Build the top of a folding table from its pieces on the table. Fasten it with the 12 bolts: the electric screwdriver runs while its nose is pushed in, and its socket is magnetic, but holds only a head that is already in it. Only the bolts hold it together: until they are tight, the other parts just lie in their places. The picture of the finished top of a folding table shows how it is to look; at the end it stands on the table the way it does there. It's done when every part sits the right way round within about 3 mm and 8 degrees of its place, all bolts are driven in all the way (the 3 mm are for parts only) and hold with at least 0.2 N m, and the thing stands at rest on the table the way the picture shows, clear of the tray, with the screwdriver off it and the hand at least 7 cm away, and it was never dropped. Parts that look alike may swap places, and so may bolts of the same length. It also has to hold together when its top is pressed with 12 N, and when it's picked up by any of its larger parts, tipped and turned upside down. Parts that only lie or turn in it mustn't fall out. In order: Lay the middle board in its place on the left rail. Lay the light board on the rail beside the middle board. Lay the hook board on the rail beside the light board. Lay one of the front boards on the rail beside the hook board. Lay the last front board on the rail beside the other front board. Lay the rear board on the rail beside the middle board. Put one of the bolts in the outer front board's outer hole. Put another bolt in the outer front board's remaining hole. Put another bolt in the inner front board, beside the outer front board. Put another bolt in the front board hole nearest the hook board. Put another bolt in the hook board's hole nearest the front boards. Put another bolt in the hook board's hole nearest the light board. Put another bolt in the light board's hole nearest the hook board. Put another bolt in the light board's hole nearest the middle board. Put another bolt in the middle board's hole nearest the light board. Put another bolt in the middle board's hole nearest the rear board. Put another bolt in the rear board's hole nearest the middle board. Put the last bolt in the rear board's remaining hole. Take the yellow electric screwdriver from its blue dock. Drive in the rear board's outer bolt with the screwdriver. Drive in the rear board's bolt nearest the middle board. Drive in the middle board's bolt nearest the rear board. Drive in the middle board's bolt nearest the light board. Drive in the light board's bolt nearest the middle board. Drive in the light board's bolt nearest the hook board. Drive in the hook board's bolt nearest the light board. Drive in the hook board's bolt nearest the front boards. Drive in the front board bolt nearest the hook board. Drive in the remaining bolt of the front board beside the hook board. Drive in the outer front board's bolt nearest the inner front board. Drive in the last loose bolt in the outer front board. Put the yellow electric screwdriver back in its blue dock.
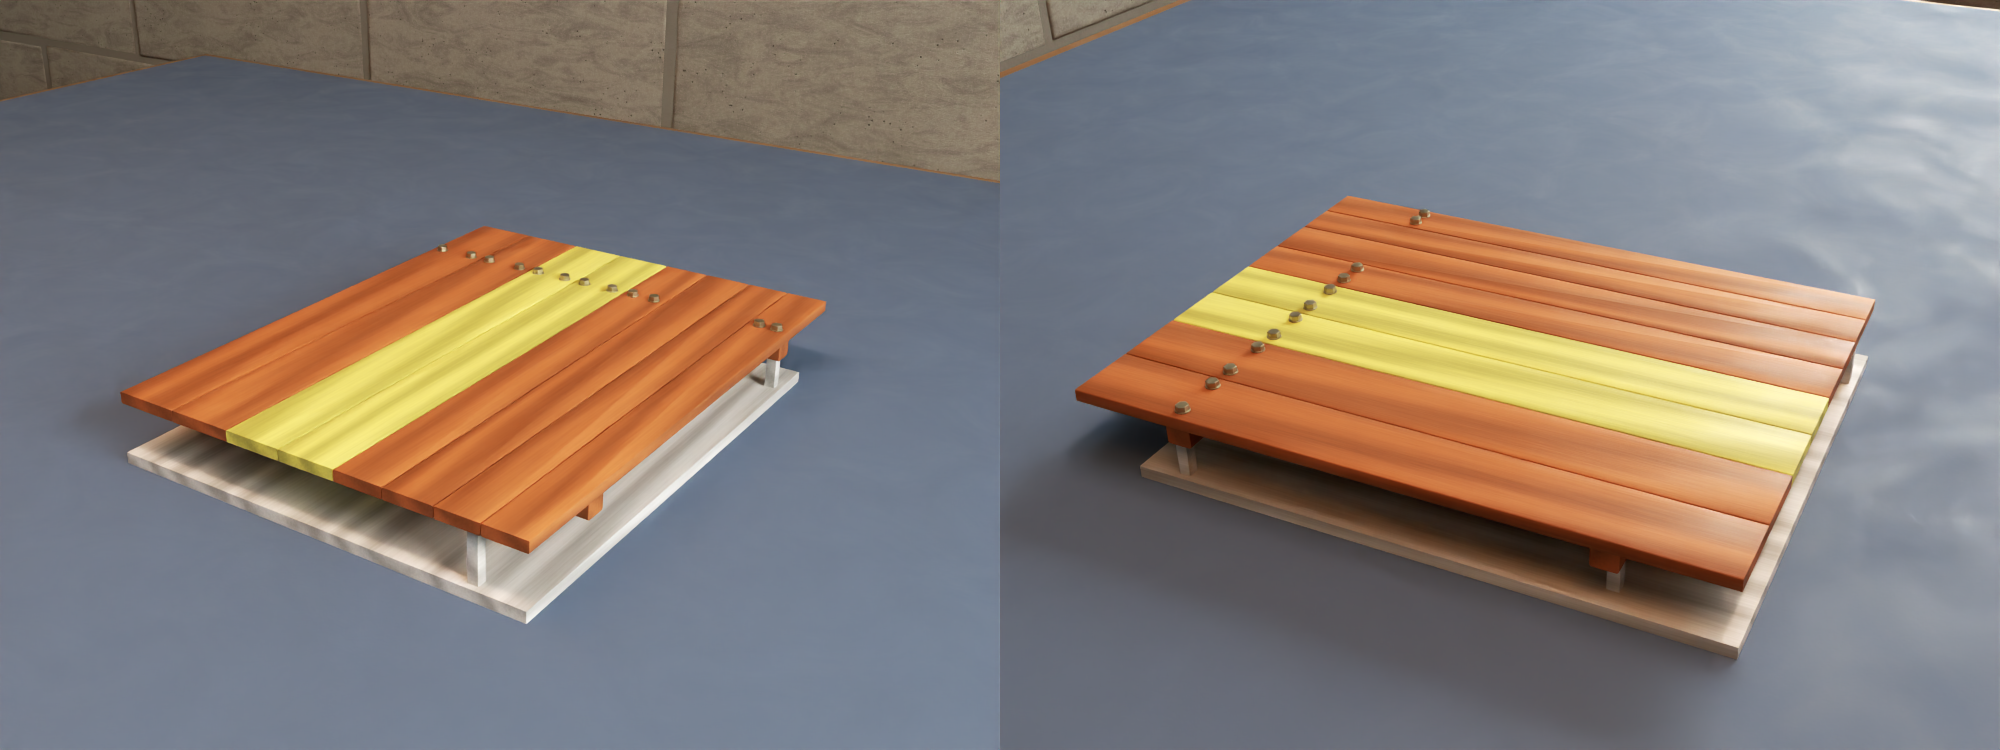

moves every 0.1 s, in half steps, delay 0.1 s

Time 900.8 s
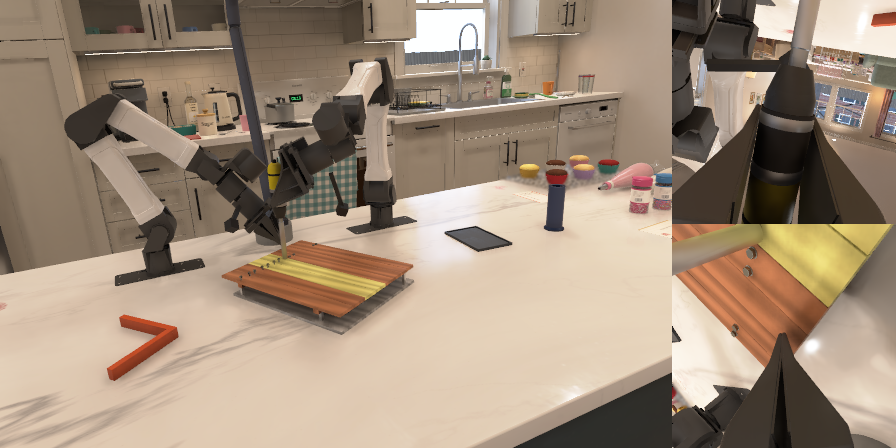C517 R465586510570572500429569510000 L461558489409540493509503400032

hold
hold
hold
hold
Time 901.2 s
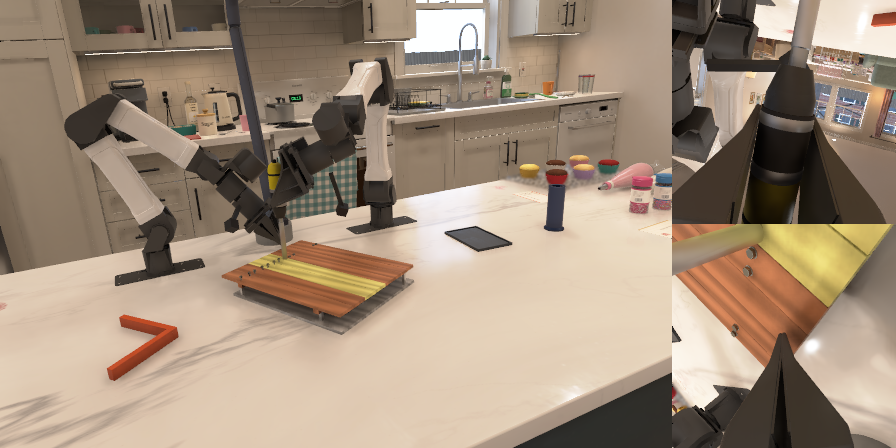C517 R465586510570572500429569510000 L461558489409540493509503400032

hold
L532594526
L535588525530488474500
L532586526
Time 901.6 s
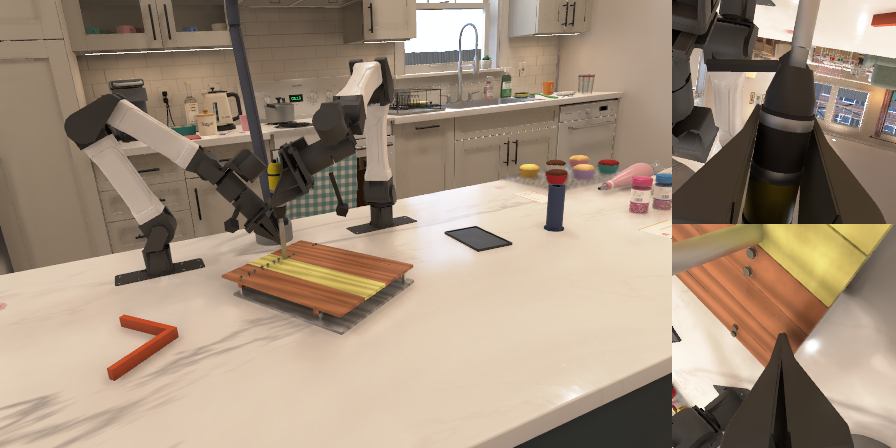C517 R465586510570572500429569510000 L461558488409540493509503400032

hold
hold
L532584528
hold
hold
hold
L532586526
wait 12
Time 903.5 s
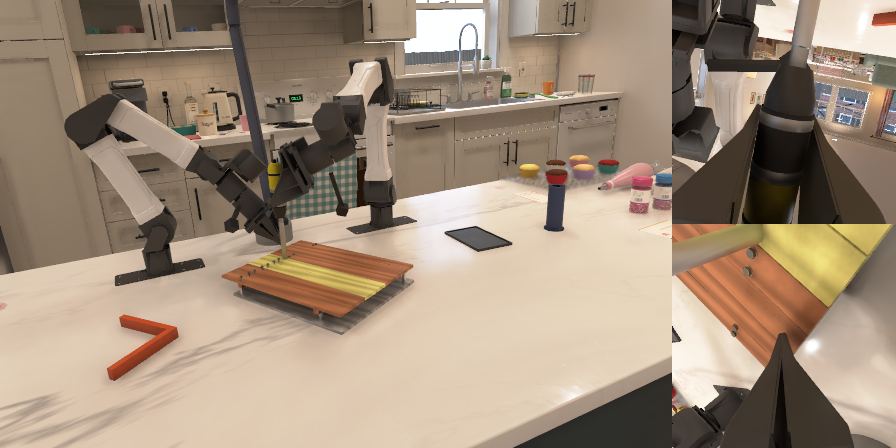C517 R465586510570572500429569510000 L461558489409540493509503400032

hold
hold
hold
hold
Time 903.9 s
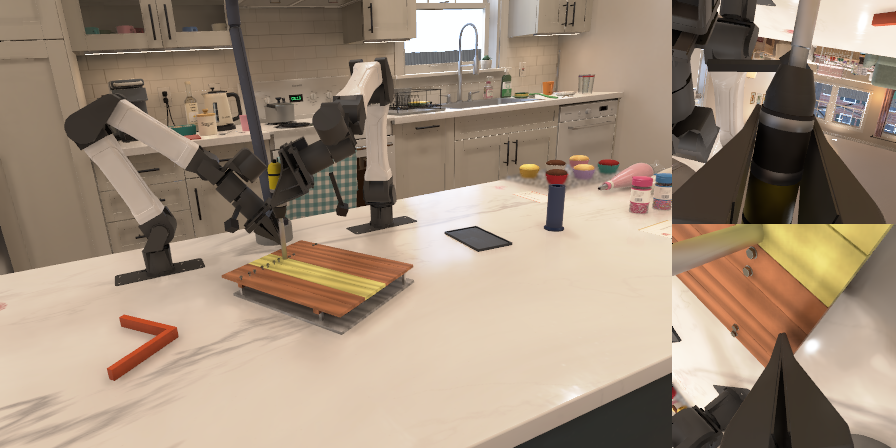C517 R465586510570572500429569510000 L461558489409540493509503400032

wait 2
L531584524530490476500
L528578522527490477500
L520566519524492480500
L517554516520492482500
L514540512514494486500
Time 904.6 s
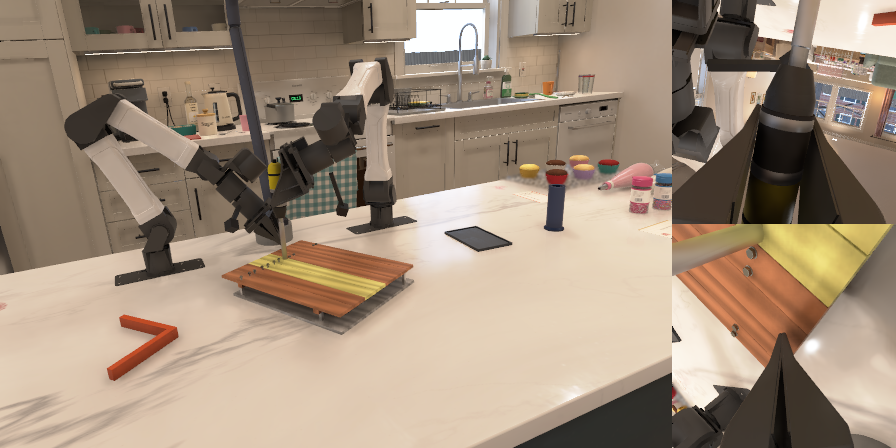C517 R465586510570572500429569510000 L461557489408539493508503400032

L510526508508496490500
L504514506505498493500
L499500502501500498500
L496488498497502501500
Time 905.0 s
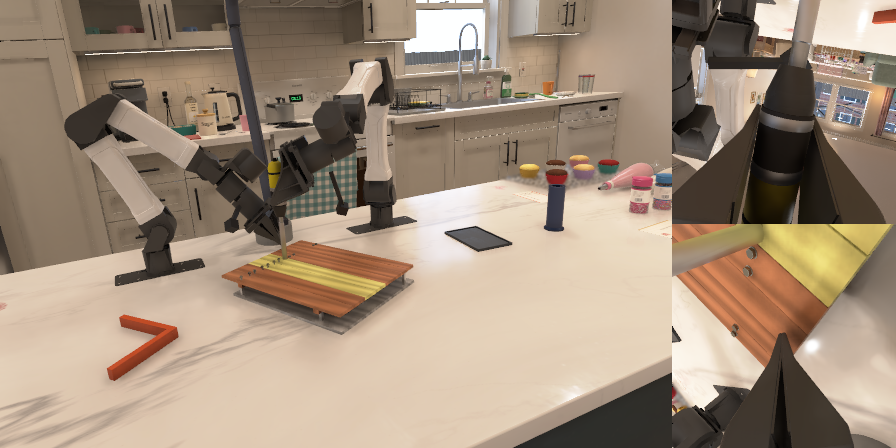C517 R465586510570572500429569510000 L460556489408539493508502400032

L493474497491504505500
L486458496488506508500
L483444495482508512500
L482432492479510515500
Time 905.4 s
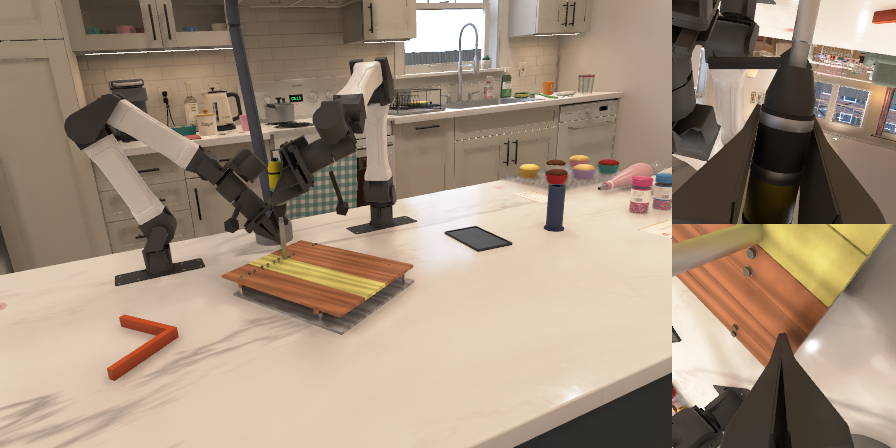C517 R465586510570572500429569509000 L460556489408538493508502400032

L482424492475510518500
L479418493474512520500
L479422493
L484438498479510513500
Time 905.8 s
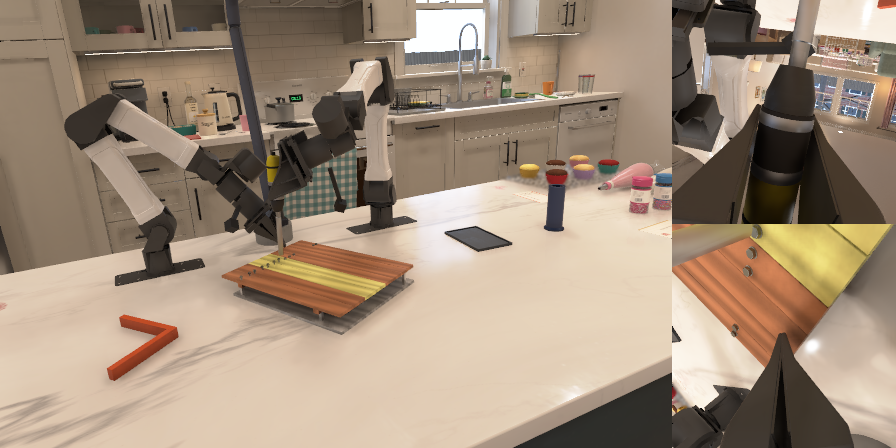C517 R465586510570572500429569510000 L460552488407535493507498400032

L487454501
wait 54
L490460498
L488464493491504507500
L486466488494502504500
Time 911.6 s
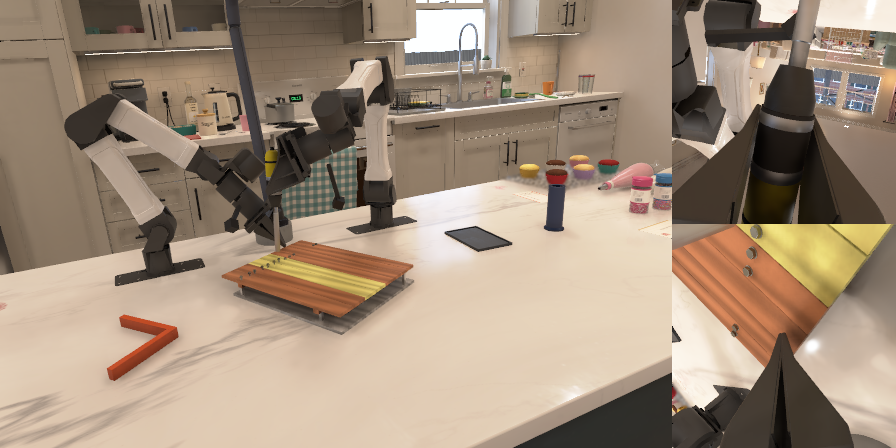C517 R465586510570572500429569509000 L459550488406534494505496400032

L488472482497500501500
L490480483499500502500
L489486485498500504500
L489486489496500505500
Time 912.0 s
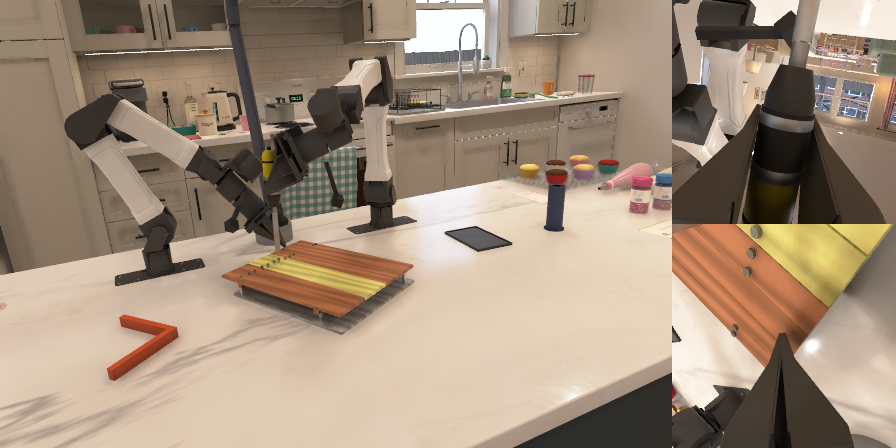C517 R465586510570572500429569509000 L458550486407537493507500400032

L490484492493502506500
L490480494
hold
hold
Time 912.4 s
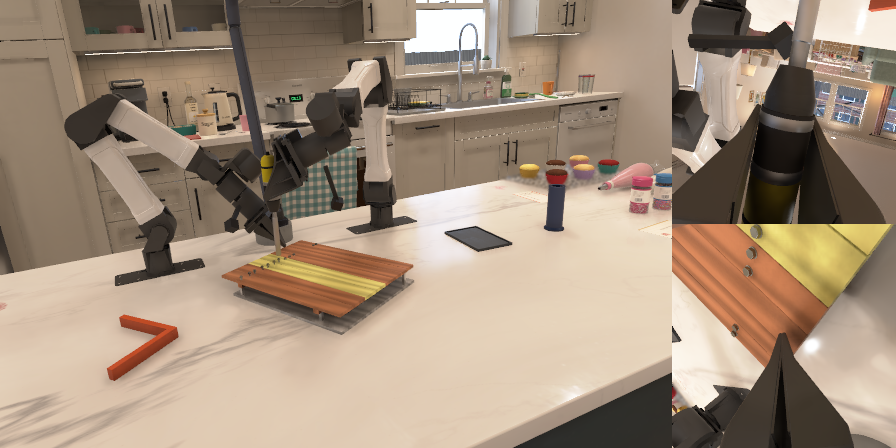C517 R465586510570572500429569509000 L458552485408538493509502400032

L493478497
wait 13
L491474496
L490470498488504508500
L490472498
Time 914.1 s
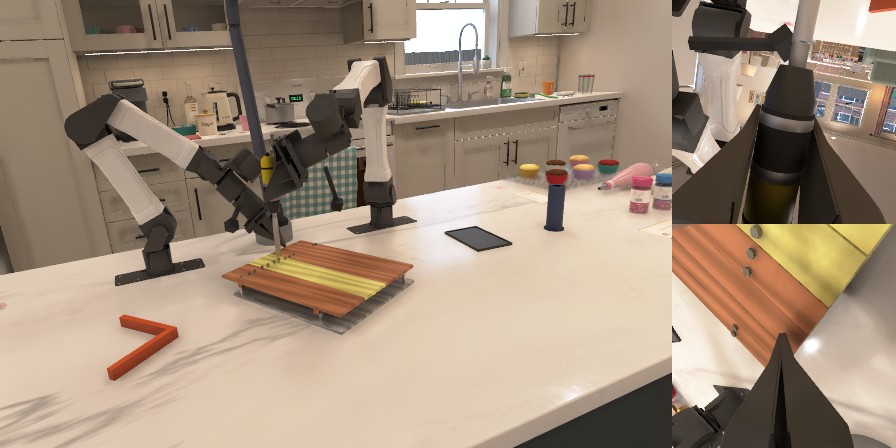C517 R465586510570572500429569509000 L458553485408538493509502400032

L490474498
L491478501491504507500
L493484501493504506500
L497492503497502503500
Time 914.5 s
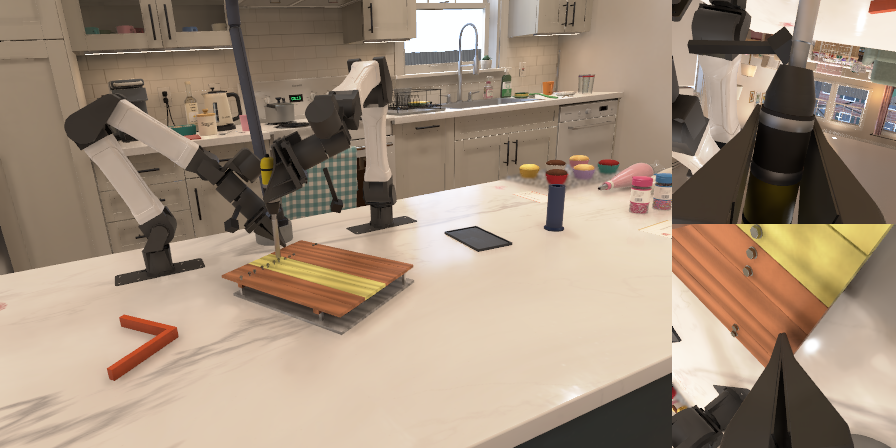C517 R465586510570572500429569509000 L457553485408538493509501400032

L497498503498500499500
L498500504500500500500
L498502506
L495504502501500498500
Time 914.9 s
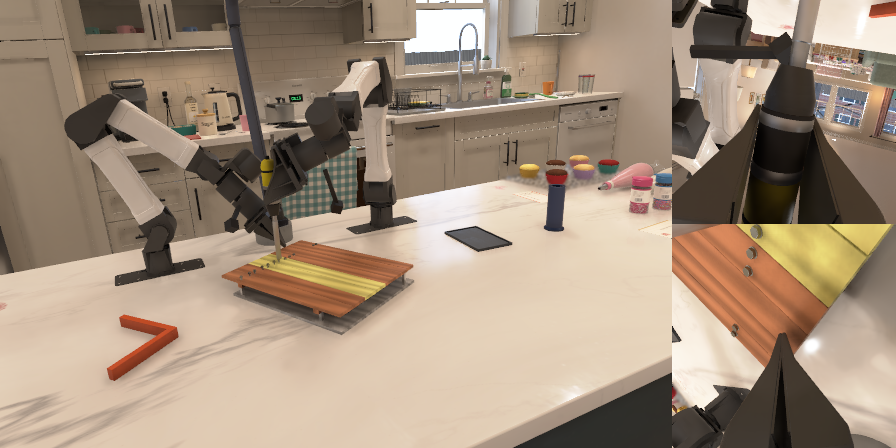C517 R465586510570572500429569509000 L458554485408539493509502400032

L494508500
L497508497
L502506494504500500500
L504506495
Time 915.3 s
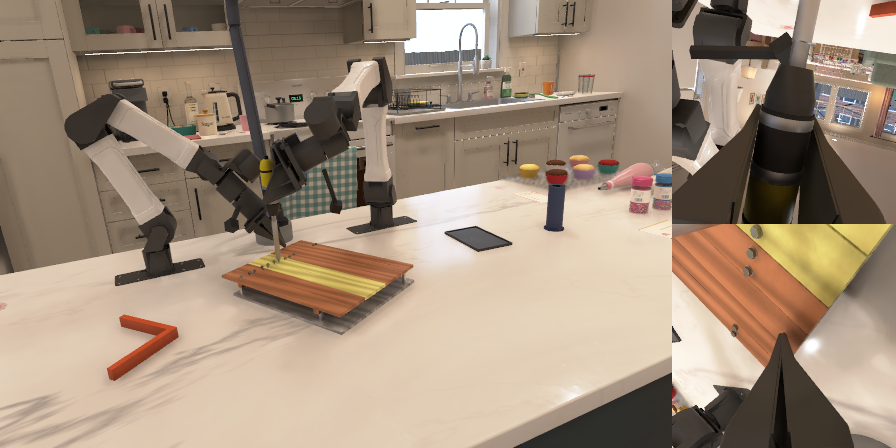C517 R465586510570572500429569509000 L457554485408539493509502400032

L505504498502500501500
L507502503
L506502507
L503504508
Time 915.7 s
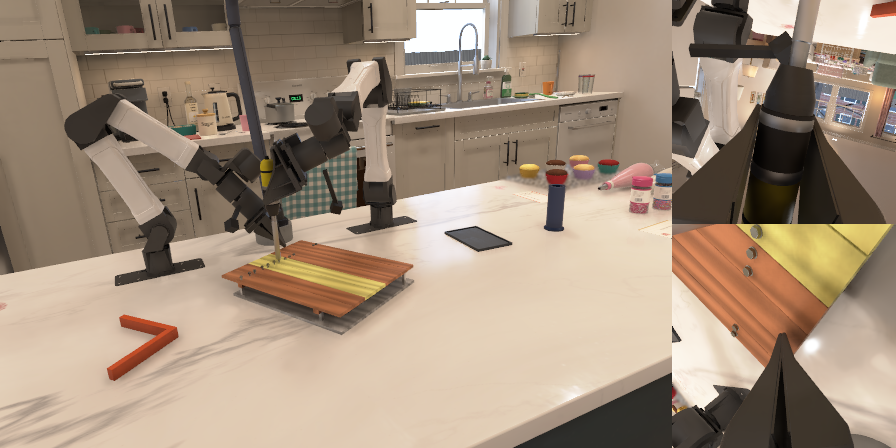C517 R465586510570572500429569509000 L458554485408539493508503400032

L500504506
L498504504501498498500
L497508501503498497500
L502516501506498496500
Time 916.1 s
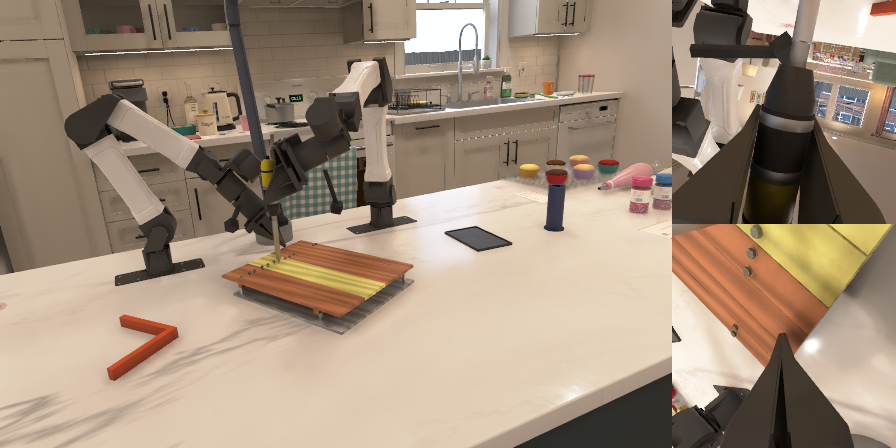C517 R465586510570572500429569509000 L457554485408538493509502400032

L506524500509498495500
L507530503510498491500
L508538506513496490500
L510540506515496491500
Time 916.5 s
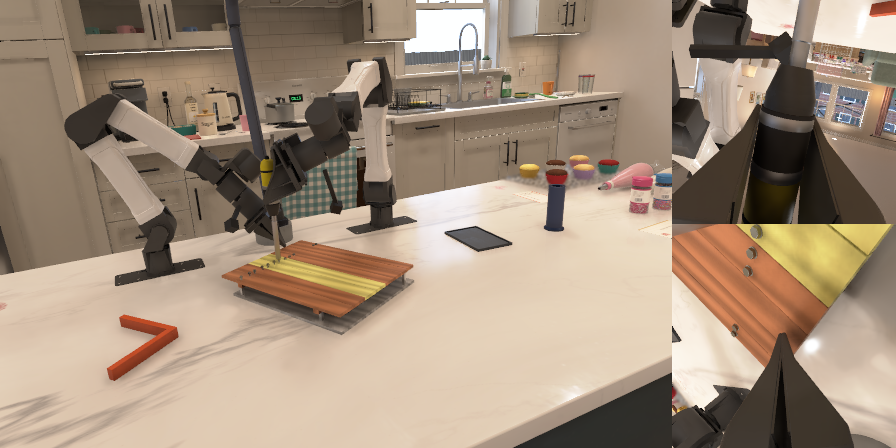C517 R465586510570572500429569509000 L458555485408539493509502400032

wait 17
L509534504510496491500
L507526503509498493500
L506514500503498497500
L500500500500500500500
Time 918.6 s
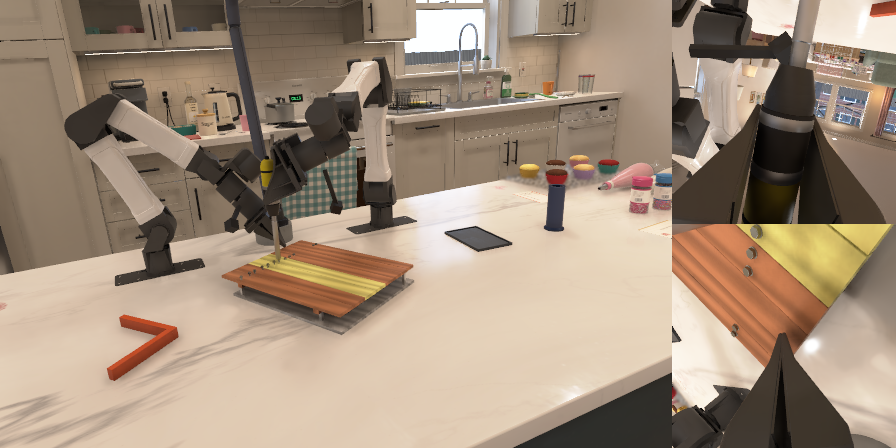C517 R465586510570572500429569509000 L458555485408539493509502400032

L501490498497500503500
L501482498494502504500
L502480501
L501480503
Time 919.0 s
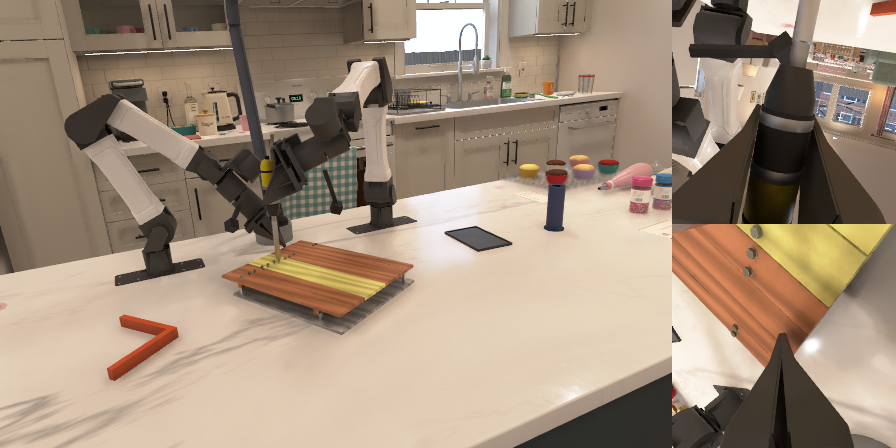C517 R465586510570572500429569509000 L458554485408538493508502400032

L498480504
L494480504
L493480501
L491480501
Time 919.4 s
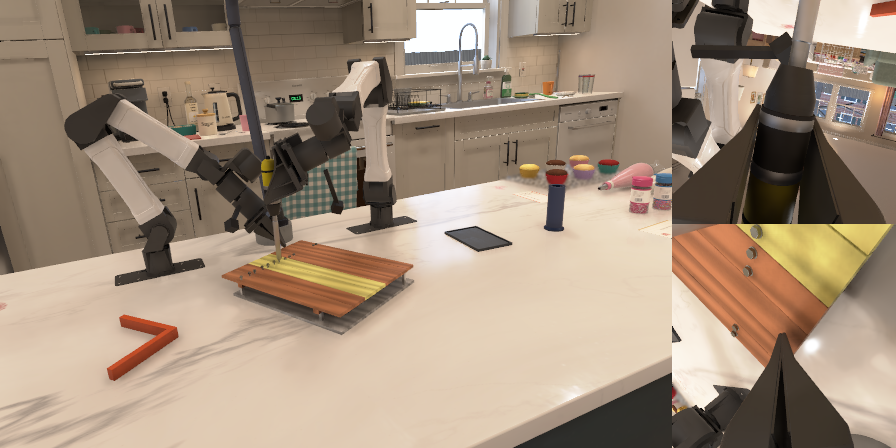C517 R465586510570572500429569509000 L458554485408539493508502400032

L490482498
L491482496
L494482493
L497480492495502507500
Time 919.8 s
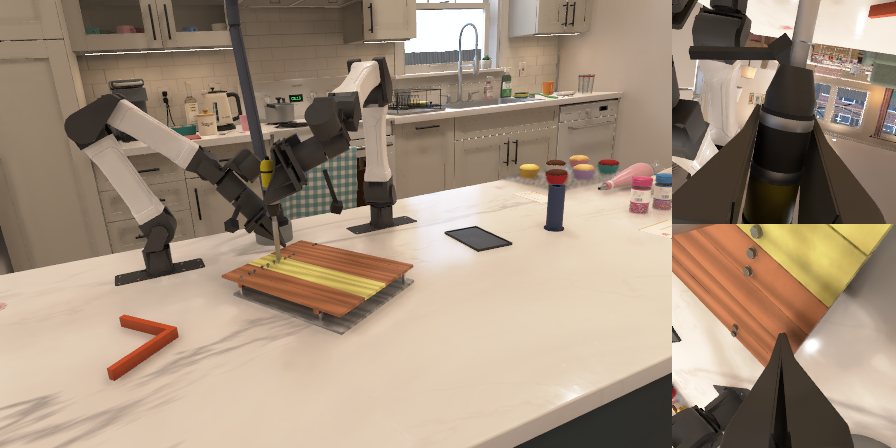C517 R465586510570572500429569509000 L457555485408539493509502400032

L496476494
L499476497
L498474499
L497476503493502506500
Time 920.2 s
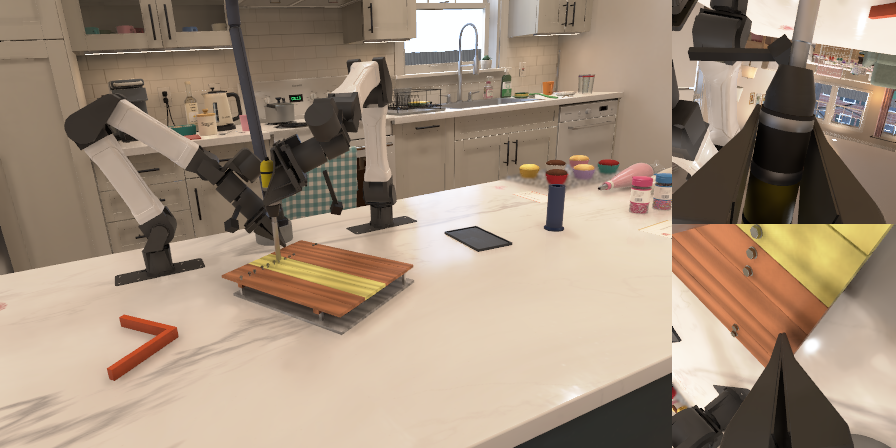C517 R465586510570572500429569509000 L458555485408539493509502400032

L497482503496502505500
L499492502499500502500
L500506504503498497500
L505518504507496494500
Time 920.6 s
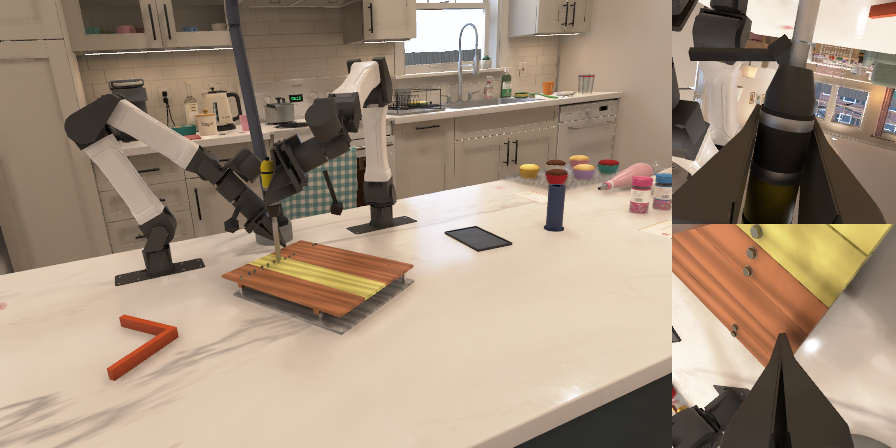C517 R465586510570572500429569509000 L457555485408539493509502400032

L508526506509496493500
L510532506512494492500
L510532508513496490500
hold
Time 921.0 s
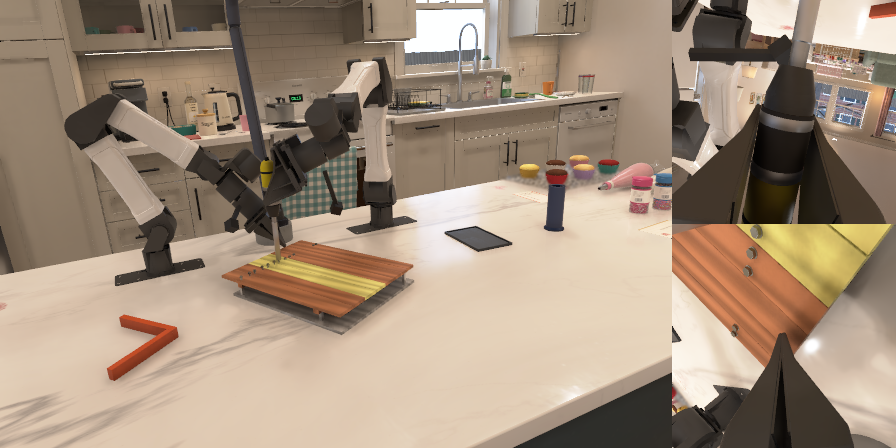C517 R465586510570572500429569509000 L457555485408539493509502400032

hold
hold
L510534508
hold
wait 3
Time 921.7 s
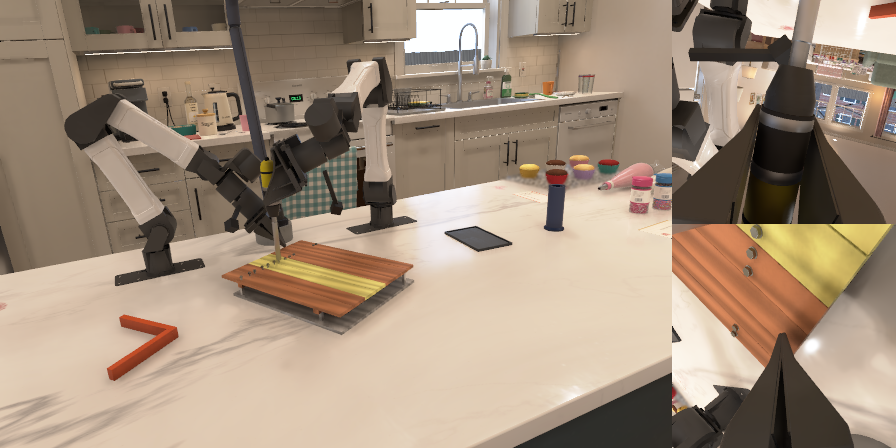C517 R465586510570572500429569509000 L458555485408539493509502400032

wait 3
L513542510515494489500
L517554511519494486500
L519566517523494481500
L523580523527492477500
L529586525532490476500
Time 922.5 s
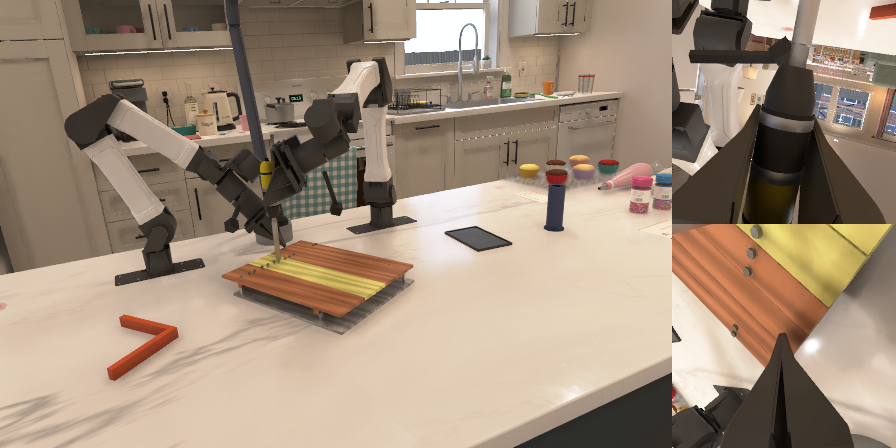C517 R465586510570572500429569509000 L457556485409540493508502400032

L533592525533488473500
L532596528535488473500
L535596525
hold
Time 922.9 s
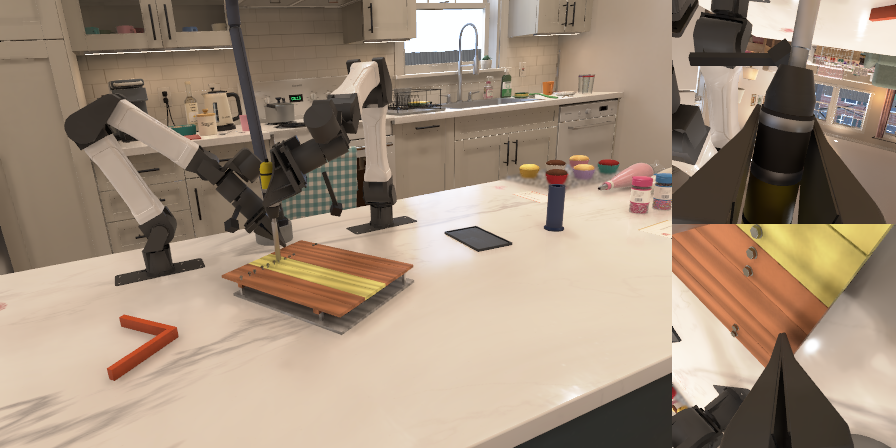C517 R465586510570572500429569509000 L458557485409540493509502400032

L534596527
hold
hold
L533598529
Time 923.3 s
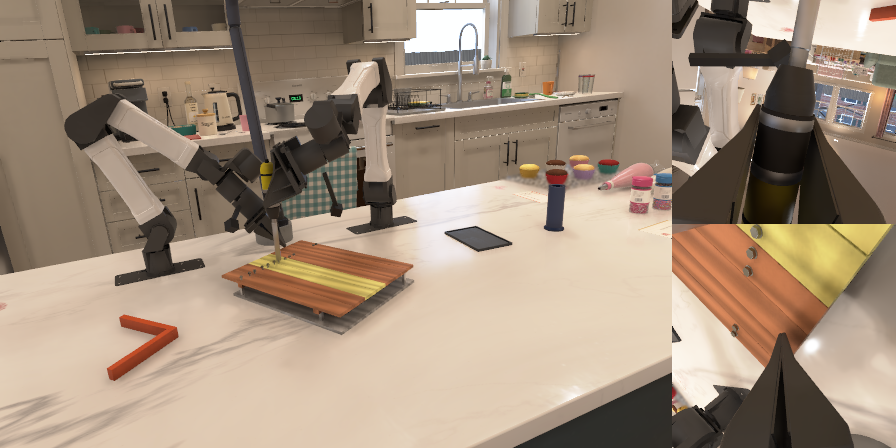C517 R465586510570572500429569509000 L458557485409540493509502400032

hold
L535598525
hold
hold
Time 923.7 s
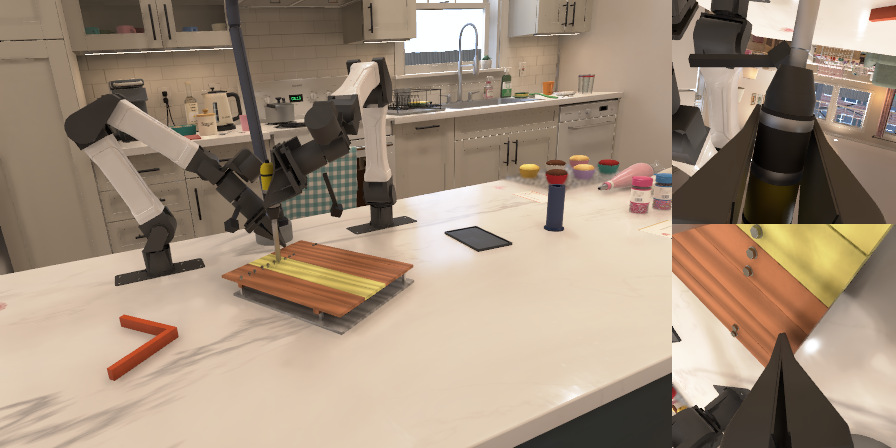C517 R465586510570572500429569509000 L458557485409540493509502400032

L532600526
hold
hold
L532598526
